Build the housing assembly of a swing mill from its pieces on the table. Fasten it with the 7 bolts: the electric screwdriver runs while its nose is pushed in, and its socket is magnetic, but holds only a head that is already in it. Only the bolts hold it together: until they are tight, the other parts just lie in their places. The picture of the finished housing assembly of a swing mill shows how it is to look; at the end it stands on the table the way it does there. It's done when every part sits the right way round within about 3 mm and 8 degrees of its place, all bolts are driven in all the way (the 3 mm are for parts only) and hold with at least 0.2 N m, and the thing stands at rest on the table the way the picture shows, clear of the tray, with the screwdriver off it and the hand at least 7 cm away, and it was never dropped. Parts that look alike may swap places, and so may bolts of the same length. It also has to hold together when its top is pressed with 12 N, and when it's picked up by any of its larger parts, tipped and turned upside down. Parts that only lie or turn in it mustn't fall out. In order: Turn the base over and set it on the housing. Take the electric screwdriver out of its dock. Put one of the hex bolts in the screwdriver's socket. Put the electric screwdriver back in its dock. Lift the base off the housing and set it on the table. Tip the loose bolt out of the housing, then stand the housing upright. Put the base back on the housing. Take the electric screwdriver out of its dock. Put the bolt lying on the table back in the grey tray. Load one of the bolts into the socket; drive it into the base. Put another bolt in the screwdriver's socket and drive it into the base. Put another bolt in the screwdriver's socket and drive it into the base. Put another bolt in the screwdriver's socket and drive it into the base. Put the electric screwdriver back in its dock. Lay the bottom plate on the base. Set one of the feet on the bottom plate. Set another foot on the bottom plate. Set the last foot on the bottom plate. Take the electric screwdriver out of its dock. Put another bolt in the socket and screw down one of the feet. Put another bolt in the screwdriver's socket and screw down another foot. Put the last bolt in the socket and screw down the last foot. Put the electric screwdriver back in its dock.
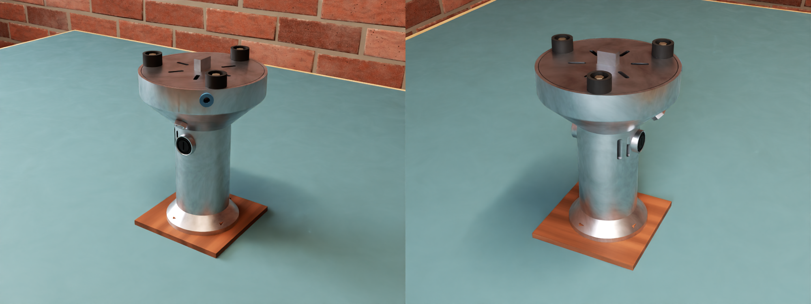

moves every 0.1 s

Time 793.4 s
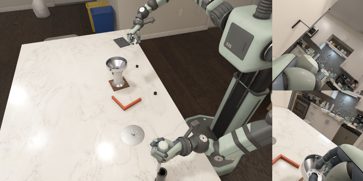C545 R497649495512589456419483443006t515526590i515553591m505537562r492534555e572580553 L509641328408479533531513594000t531447586i517469565m505473561r493476557e610617332

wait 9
Lr499489485
hold
hold
hold
L503499500
L504500500
L505501500
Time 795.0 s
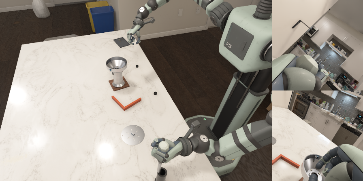C545 R497649495512589456419483443006t515526590i515553591m505537562r492534555e572580553 L510641328408479533531513594000t531447586i517469565m505473561r493476557e611618332

L506501500
L507501499499500500500
L507501499
L506502499
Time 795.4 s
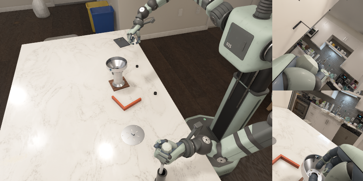C545 R497649495512589456419483443006t515526590i515553591m505537562r492534555e572580553 L512642327408479533531514594000t531447586i517469565m505473561r493476557e612618332

L504502500
L503503500
L502504501
L502504501
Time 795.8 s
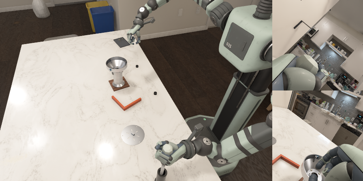C545 R497649495512589456419483443006t515526590i515553591m505537562r492534555e572580553 L513645327408479533531514594000t531447586i517469565m505473561r493476557e612620332

L501504501r499490484
L501503501
hold
hold
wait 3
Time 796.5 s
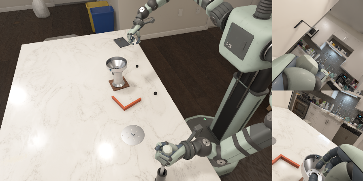C545 R497649495512589456419483443006t515526590i515553591m505537562r492534555e572580553 L513646327408479533531514594000t531447586i517469565m505473561r492476557e611621333

L501501500i500494478
L501509500
L501517501
L501523501
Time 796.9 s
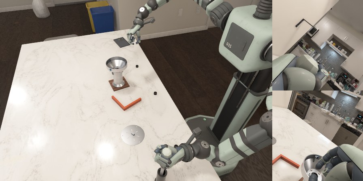C545 R497649495512589456419483443006t515526590i515553591m505537562r492534555e572580553 L513650327408479533531514594000t531447586i516469565m505473561r492476557e610624334

L502525502500500499500
L502524501
L501521500
L501516500
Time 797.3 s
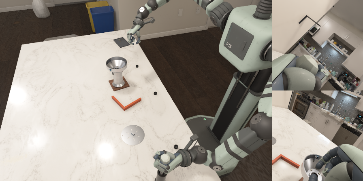C545 R497649495512589456419483443006t515526590i515553591m505537562r492534555e572580553 L513662327408479533531514594000t531447586i516469565m505473561r492476557e608633339

L501510501r500489484
L501504500
hold
hold
hold
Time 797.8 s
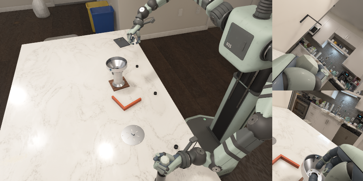C545 R497649495512589456419483443006t515526590i515553591m505537562r492534555e572580553 L513665327408480533531513594000t531446586i516469565m505473561r493476557e607636341

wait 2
L502500501
L502502501
L502504501
L502504500
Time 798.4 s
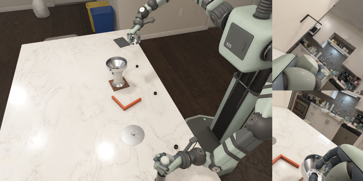C545 R497649495512589456419483443006t515526590i515553591m505537562r492534555e572580553 L513666327408480533531514594000t531446586i516469565m505473561r493476557e607637342

L502503500
L502503500
L502504499
L501504499
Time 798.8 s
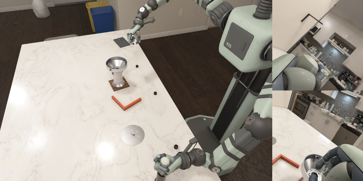C545 R497649495512589456419483443006t515526590i515553591m505537562r492534555e572580553 L513668328408479533531513594000t531446586i517469565m505473561r493476557e607639343

L501498500
L501497499
hold
hold
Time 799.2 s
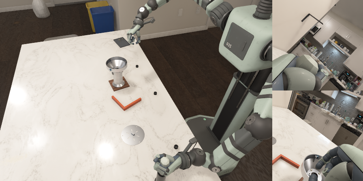C545 R497649495512589456419483443006t515526590i515553591m505537562r492534555e572580553 L513668327408480533531513594000t531446586i517469565m505473561r493476557e607639342

Lr499490484
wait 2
Lt499499499i501497491m500495494r499495494
Lt499503504i500499500m500496497
Lt499518514i501495523m500495511r499497504
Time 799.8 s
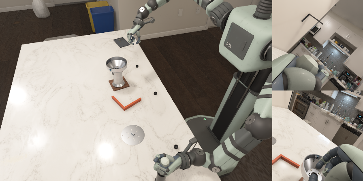C545 R497649495512589456419483443006t515526590i515553591m505537562r492534555e572580553 L513668327408480533531513594000t531448587i517468567m504472563r492475559e607639342

Lt489542520i501472539m499475535r499487527
Lt489548515i501448535m499450541r497459542
Lt486541505i498453518m499444531r498440537
Lt489528497i502467500m500464510r499447518
